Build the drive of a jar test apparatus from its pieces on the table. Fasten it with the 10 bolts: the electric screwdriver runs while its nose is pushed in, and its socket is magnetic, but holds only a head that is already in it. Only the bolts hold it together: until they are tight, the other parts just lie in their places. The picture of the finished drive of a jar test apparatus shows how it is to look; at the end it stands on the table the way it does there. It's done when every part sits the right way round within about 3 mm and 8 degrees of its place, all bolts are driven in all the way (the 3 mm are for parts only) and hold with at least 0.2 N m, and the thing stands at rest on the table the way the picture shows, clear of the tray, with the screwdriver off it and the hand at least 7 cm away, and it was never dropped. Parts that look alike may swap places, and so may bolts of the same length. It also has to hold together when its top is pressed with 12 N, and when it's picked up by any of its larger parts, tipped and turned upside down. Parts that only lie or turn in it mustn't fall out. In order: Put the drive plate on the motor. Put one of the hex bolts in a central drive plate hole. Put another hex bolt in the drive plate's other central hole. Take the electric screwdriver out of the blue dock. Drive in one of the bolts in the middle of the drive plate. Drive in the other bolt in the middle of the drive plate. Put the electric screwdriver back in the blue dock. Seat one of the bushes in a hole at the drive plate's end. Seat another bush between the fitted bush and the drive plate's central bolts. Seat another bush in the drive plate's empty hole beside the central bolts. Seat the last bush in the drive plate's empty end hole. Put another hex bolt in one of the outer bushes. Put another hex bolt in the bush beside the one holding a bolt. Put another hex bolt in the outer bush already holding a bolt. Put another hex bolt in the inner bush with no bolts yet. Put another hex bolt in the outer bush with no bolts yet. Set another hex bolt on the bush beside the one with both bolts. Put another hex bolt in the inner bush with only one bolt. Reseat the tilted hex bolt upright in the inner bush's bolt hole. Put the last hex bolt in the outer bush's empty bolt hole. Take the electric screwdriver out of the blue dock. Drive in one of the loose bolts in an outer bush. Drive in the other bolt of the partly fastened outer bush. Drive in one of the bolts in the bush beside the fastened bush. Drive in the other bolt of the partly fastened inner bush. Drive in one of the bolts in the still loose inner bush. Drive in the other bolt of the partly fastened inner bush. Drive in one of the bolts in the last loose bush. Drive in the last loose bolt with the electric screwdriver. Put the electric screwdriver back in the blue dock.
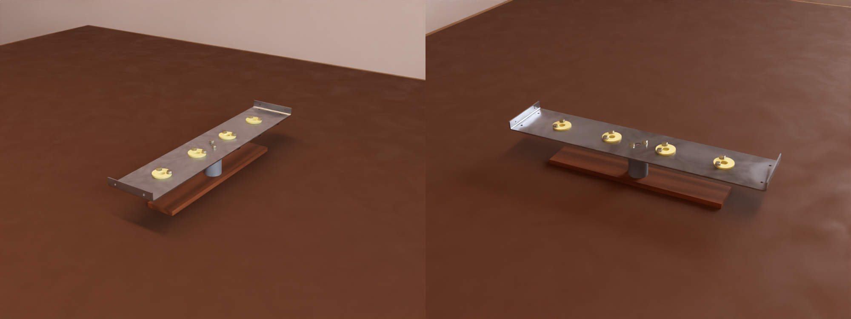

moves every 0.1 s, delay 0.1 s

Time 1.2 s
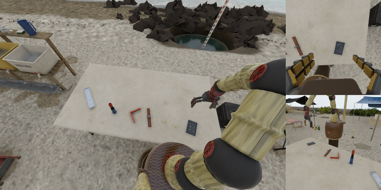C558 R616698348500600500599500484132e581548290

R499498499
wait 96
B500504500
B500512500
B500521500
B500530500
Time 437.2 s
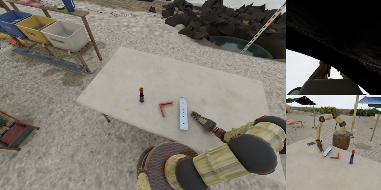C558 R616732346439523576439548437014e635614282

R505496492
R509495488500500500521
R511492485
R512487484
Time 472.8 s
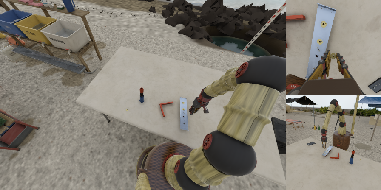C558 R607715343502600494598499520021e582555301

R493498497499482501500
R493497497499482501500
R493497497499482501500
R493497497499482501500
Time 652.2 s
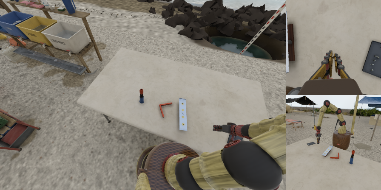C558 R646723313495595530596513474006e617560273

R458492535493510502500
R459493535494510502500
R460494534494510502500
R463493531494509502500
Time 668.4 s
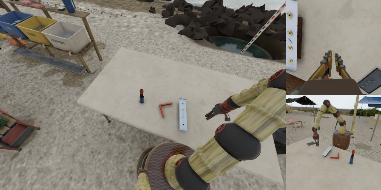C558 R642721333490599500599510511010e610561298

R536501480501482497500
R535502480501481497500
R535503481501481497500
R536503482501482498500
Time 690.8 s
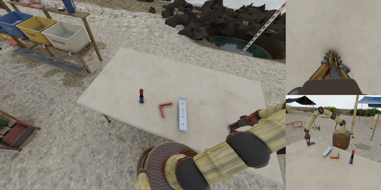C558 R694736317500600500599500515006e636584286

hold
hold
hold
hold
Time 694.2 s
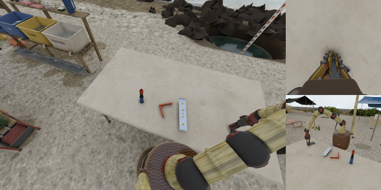C558 R694736318501600499599499515010e636583287

R499493498489502499500
R499496499485502499500
R499498499483502498500
R499499498482503498500
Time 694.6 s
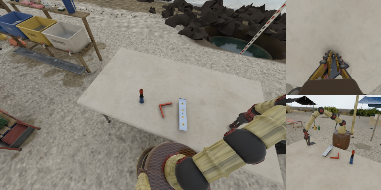C558 R694734317501598483599501513013e635585292

R499498498482503498500
R499498498482502497500
R500498498483502497500
R500499498485502498500
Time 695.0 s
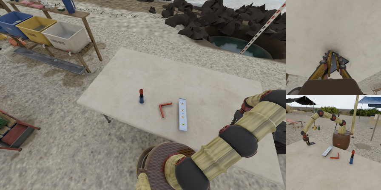C558 R694734316504591458600500509013e633593301

R499500498488502498500
R499502498492501498500
R499504499496500499500
R498504499
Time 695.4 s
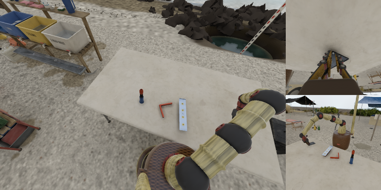C558 R694734316504583445600499506013e632602306

hold
hold
hold
hold
hold
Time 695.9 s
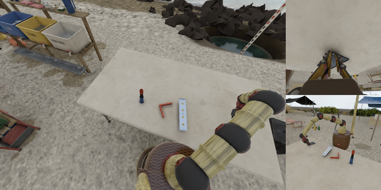C558 R694735316504583444600499507013e633604307

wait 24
R499500499500500500486
hold
hold
hold
hold
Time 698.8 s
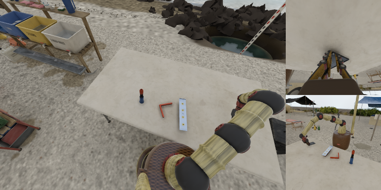C558 R695735316504583444600500507014e633604307

hold
hold
hold
hold
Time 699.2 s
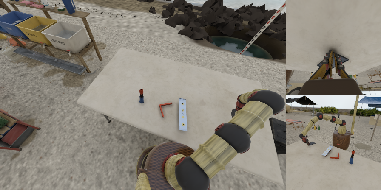C558 R695735316504583444600499507006e633604307

hold
hold
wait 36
R498494499
R496486499501501499500
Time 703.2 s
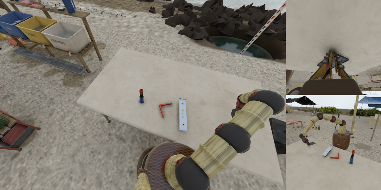C558 R694735316504583444600499507006e633604307

R489479503502503498500
R478478510503505497500
R468482516504507495500
R461486520506509494500
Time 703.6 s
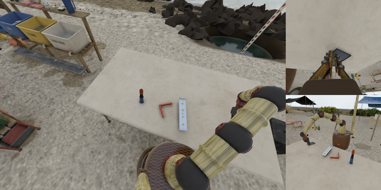C558 R688728319505584447600495501006e629596307

R457488523507511494500
R454489525507512494500
R452490526507513494500
R451492525508513495500
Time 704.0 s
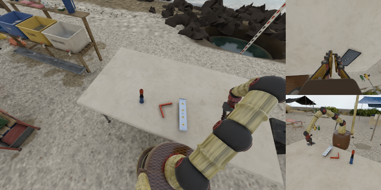C558 R670724329506589454598486485006e619584310

R451493525508513495500
R452494525508514495500
R451495525508514495500
R451495526508513496500
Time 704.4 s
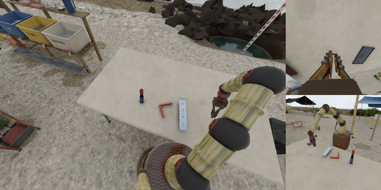C558 R650722340506593463591480465006e608575313

R450494525508513496500
R450493525508514496500
R451492526508514497500
R451493527508514498500
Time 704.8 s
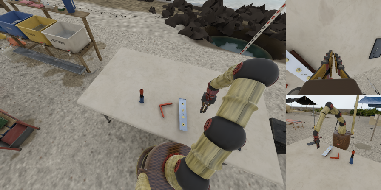C558 R629720350507596473581479445006e595568315

R451494527508514498500
R452494527508513498500
R456495524507512498500e476494511
R460498521506511498500
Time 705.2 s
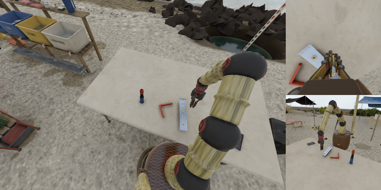C558 R609718362506598482568483429006e583564317

R465500519506510499500
R470502516506509500500
R477503513505507500500
R484507509503505500500
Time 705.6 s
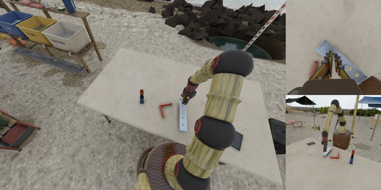C558 R595720369506599489557487419006e575564320

R491510505502503500500
R497510502
R500506499
hold
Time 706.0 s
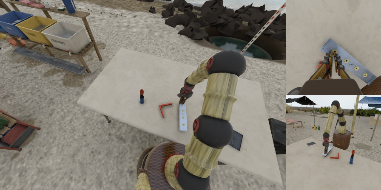C558 R591725371506599490554489416006e573566322

hold
R500499499
hold
hold
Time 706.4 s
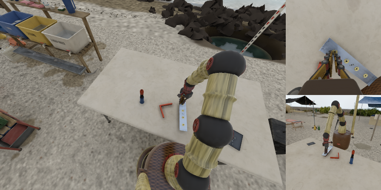C558 R591725372506599491554489416006e573567323

hold
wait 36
R501499499
R501501500
R501502500
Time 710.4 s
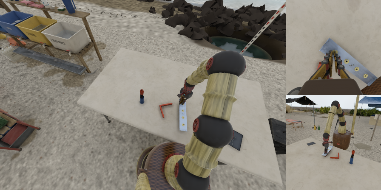C558 R592725372506599491554489416006e573567323

hold
R500500499
hold
R501499499
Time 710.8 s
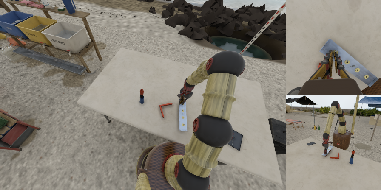C558 R592726372506599491554489416006e573568323

hold
R501499499500500499500
R500499499501500497500
R499499499503500495500
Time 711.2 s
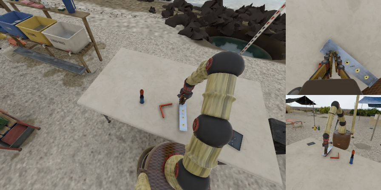C558 R592727372507599491554488416006e573568323

R498500497505500492500
R498500497505500492500
R498499498
hold
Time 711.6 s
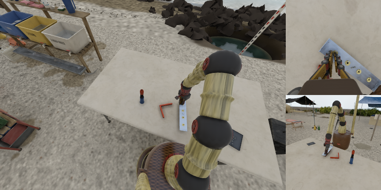C558 R592727371517599497553488416006e570567323

hold
hold
hold
hold
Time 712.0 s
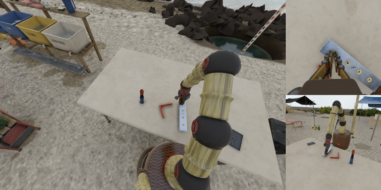C558 R591727371517599497552488416006e569567323

hold
R500499499500500500514
R500500499500500500504
hold
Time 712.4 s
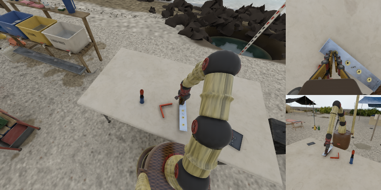C558 R591727371517599497552488416006e569567323

hold
hold
hold
hold
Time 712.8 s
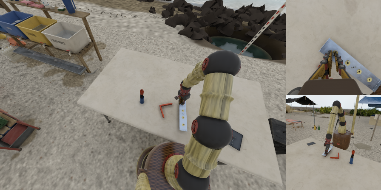C558 R591728371517599496552488416009e569567323

hold
hold
hold
hold
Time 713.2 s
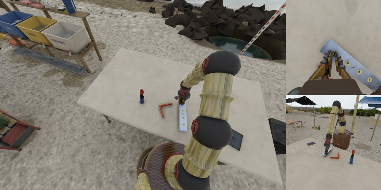C558 R591728371517599496552488416010e569567323

hold
hold
hold
hold
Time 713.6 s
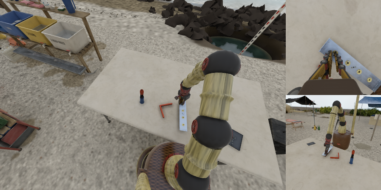C558 R591728371517599497552488416010e569567323

hold
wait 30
R500497499
R501491498
R502483497500498500500
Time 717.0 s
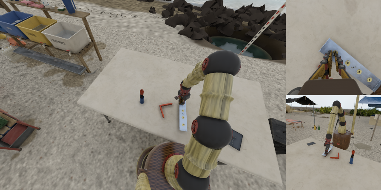C558 R591727371517599496552488416010e569567323

R509481491500493501500
R518484484498487502500
R524491478497484502500
R526496477497482502500
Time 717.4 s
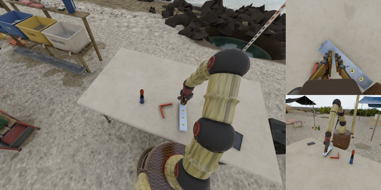C558 R595721368516599497561488422010e571561318

R527499476497482502500
R527499476498482502500
R527500476498482501500
R527501476498481501500
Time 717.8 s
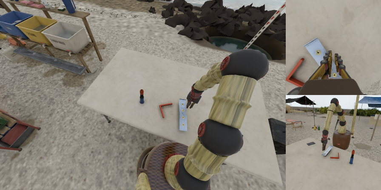C558 R606721358513599497580488441010e579559313

R527501477497481501500
R527501477497482501500
R526501476498482502500
R525500476498482502500
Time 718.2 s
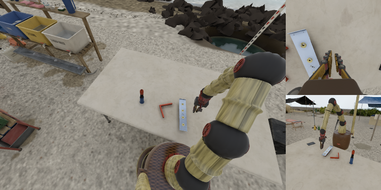C558 R618722349512599498593488465010e588558308

R525500476498481501500
R525501477498481501500
R525502476498482501500
R525502476498482501500
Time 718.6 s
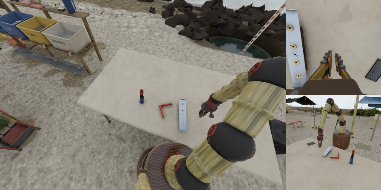C558 R629723339509600498599491492010e596558303

R525501476499481501500
R525501477499481501500
R525500476498481501500
R525500476498482501500
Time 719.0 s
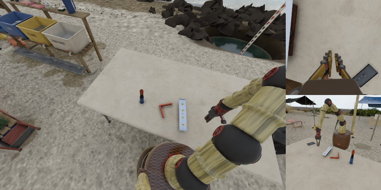C558 R640724329507600499598493520010e605559298

R526499477499482501500
R525501476499481501500
R525501475499481501500
R524502475499482501500
